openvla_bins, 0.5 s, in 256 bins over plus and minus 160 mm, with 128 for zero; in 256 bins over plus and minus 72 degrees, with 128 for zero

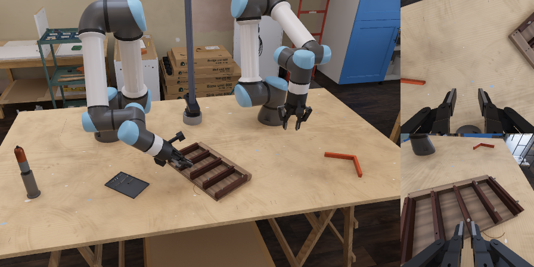R -54 113 1269, 70 43 57, 35 50 -80, 11. L 370 -37 1319, -1 85 53, -100 -4 4, 40. Camera 1615, 1 -85 -53

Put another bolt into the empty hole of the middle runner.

88 120 116 112 60 109 33 128 128 128 128 128 128 120
